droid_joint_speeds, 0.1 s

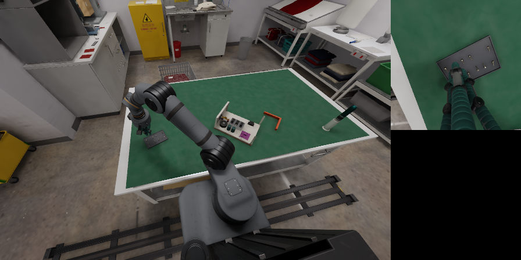R joints -8 -36 51 77 -18 52 -2, 571 348 66, 11 5 -99, 57 -82 3, 8. Torso joints 707. Base. Camera 12 153 772, 58 -13 -80, -22 -98 0

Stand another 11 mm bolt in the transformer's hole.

[-0.04, 0.11, -0.47, 0.15, -0.11, 0.39, 1.30, 0.96, 0.000, 0.000, 0.000, 0.00]
